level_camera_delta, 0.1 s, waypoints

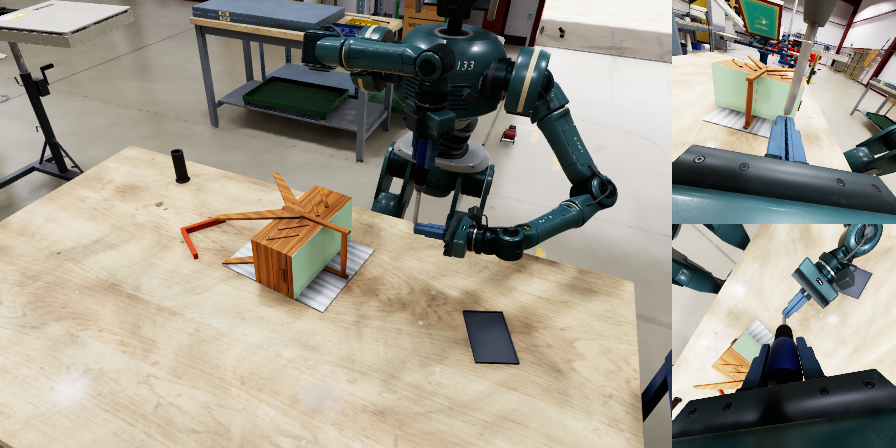R 197 509 896, 1 100 0, 50 0 -87, 35. L 210 699 890, -89 13 43, 43 -1 90, 1. Base. Camera 860, 1 61 79, 100 -1 0

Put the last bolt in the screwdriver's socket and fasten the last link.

R501500498500500500467 L500499500499500500499 B501500500
